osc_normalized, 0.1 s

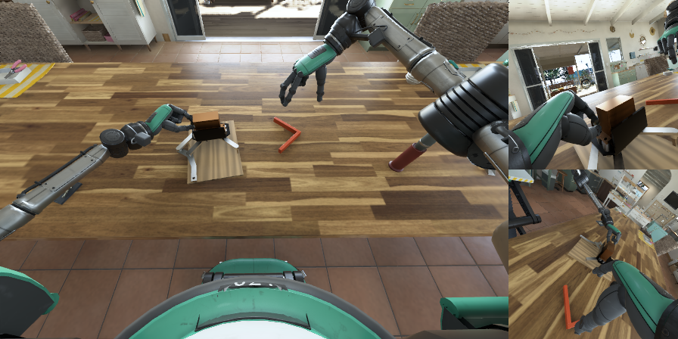R 596 -154 189, -11 1 -99, -18 98 3, 96, tips 15 -10 124, 23 103 125, 7 104 125, -10 40 66, -21 39 60. L 589 211 103, 39 -60 -70, -81 14 -57, 0, tips 16 -37 124, 16 -58 125, 7 -45 63, -10 -43 56, -22 -42 51. Base. Head -1 49. Camera 137 -1 506, 54 -1 -84, -1 -100 0

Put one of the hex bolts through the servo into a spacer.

[0.000, 0.000, 0.000, 0.000, 0.000, 0.000, -1.00, 0.000, 0.000, 0.000, 0.000, 0.000, 0.000, 0.000, 0.000, 0.000, 0.000, 0.000, 0.000, 0.000, 0.000, 0.000, 0.000, 0.000, 0.000, 0.000, 0.000, 0.000, 0.99, -0.006, 0.025, 0.006, -0.006, -0.031, 0.012, 0.000, 0.000, 0.000, 0.000, 0.000, 0.000, 0.000, 0.000, 0.000, 0.000, 0.000, 0.000, 0.000, 0.000]
